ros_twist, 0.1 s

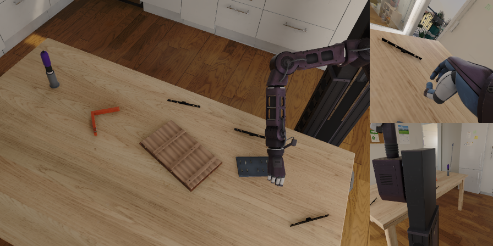R 450 -453 69, 20 10 -97, 98 -1 20, 2, tips 15 29 91, 15 50 92, 5 36 62, -8 34 55, -18 33 50. Base. Camera 1072 -869 1208, -62 3 -79, -2 100 6

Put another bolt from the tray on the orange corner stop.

twist: {linear: {x: -0.096, y: -0.050, z: -0.007}, angular: {x: 0.22, y: -0.02, z: -1.08}}
gripper: {position: 0.001}
thumb: {thumb_x: 0.000, thumb_y: 0.000, thumb_z: 0.000}
index: {index_x: 0.000, index_y: 0.000, index_z: 0.000}
middle: {middle_x: 0.000, middle_y: 0.000, middle_z: 0.000}
ring: {ring_x: 0.000, ring_y: 0.000, ring_z: 0.000}
little: {little_x: 0.000, little_y: 0.000, little_z: 0.000}
cmd_vel: {linear: {x: 0.000, y: 0.000}, angular: {z: 0.00}}
